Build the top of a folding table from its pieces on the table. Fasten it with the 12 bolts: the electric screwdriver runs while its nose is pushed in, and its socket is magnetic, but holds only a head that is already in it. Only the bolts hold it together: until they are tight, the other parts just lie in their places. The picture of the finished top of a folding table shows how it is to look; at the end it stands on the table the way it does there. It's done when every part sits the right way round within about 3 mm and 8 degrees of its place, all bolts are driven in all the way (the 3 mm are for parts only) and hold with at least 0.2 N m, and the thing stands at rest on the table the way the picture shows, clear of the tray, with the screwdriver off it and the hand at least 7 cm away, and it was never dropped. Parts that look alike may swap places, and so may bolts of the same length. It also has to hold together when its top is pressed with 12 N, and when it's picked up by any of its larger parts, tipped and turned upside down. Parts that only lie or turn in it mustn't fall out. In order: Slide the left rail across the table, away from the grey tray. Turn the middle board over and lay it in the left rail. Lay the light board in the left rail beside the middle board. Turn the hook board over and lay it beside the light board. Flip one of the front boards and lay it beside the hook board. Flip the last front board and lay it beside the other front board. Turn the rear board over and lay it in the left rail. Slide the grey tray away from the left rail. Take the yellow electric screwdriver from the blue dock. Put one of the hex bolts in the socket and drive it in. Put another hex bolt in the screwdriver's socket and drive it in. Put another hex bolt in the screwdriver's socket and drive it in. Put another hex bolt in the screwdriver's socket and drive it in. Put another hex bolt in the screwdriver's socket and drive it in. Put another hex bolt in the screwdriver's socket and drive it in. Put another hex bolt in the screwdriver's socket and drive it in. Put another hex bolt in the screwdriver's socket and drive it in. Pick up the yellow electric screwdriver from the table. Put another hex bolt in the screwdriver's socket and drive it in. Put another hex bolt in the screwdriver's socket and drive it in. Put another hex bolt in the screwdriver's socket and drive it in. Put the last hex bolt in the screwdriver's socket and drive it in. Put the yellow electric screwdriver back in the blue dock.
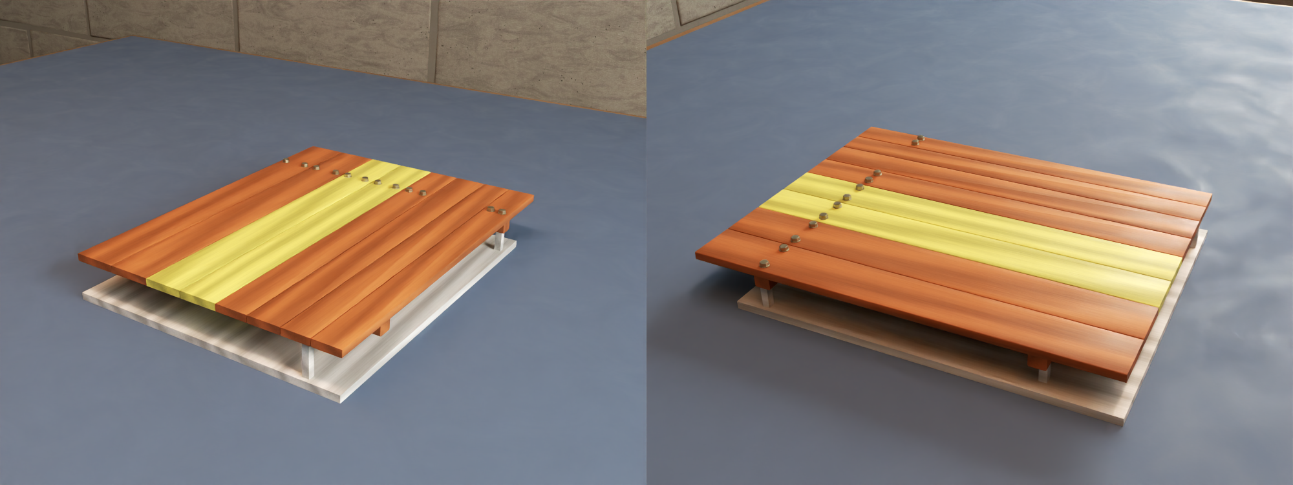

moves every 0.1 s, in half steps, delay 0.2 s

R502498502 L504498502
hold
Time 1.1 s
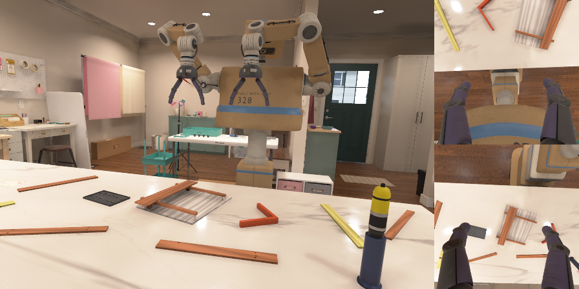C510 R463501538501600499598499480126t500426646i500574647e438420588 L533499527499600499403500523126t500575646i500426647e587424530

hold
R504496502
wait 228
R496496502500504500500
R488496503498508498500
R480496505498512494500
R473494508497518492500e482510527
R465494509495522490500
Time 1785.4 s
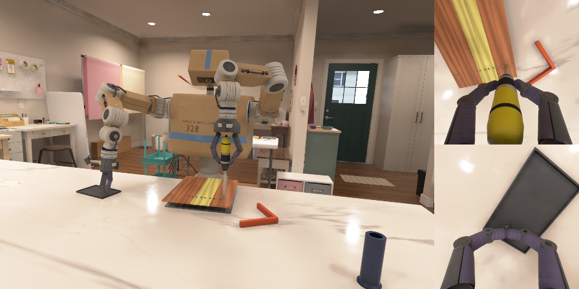C510 R393594499490600499486500599000t500493629i500506630e380498545 L505550472501600501594499467025t500520646i500479646e550477506

hold
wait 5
L502498504
L502502504e496498502
L502504502
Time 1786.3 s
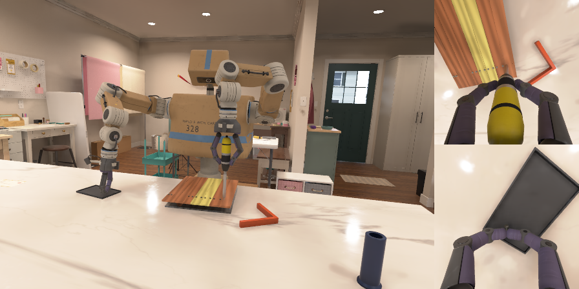C510 R393594499490600499486500599000t500493629i500506630e380498545 L505551472501600501594500467025t500520646i500479646e551477505

L502504504e496496502
L502504504
L502506502e496498502
L502508502
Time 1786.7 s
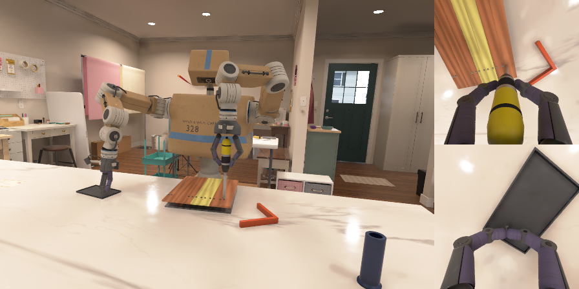C510 R393594499490600499486500599000t500493629i500506630e380498545 L505552472501600501594500467025t500520646i500479646e551476506

L502506504
L502506504e496500502
L502506504
L502506502i500532485e496498502
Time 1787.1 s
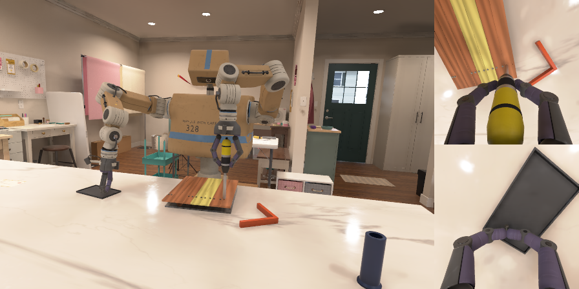C510 R393594499490600499486500599000t500493629i500506630e380498545 L505552472501600501594499467025t500520646i500479646e551475506

hold
hold
L502506504
hold
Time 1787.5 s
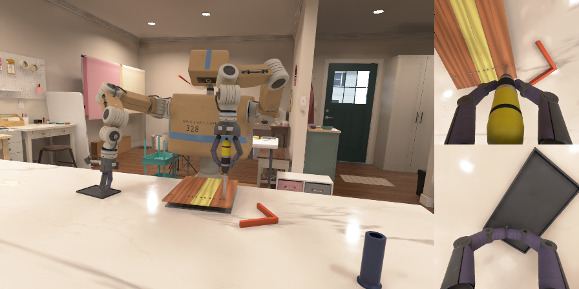C510 R393594499490600499486500599000t500493629i500506630e380498545 L505553472501600500594499467025t500520646i500479646e551474507

hold
hold
hold
L502506502
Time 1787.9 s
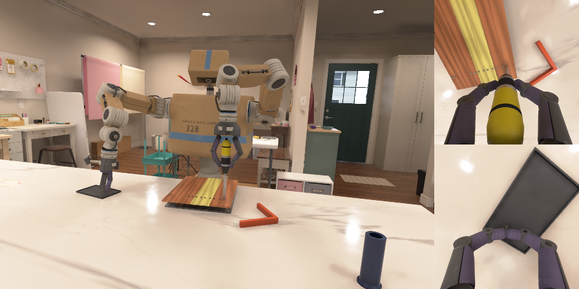C510 R393594499490600499486500599000t500493629i500506630e380498545 L505553472501600501594499467025t500520646i500479646e551474507

hold
hold
hold
hold
